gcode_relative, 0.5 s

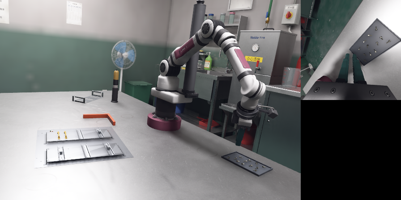R -50 392 67, -37 -28 -89, 69 55 -46, 10. Camera 711 862 376, -57 -79 -22, -82 56 10

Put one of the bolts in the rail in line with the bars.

G91 G1 X-5.2 Y13.5 Z-15.5 A14.6 B-18.8 C-12.5 S10.1
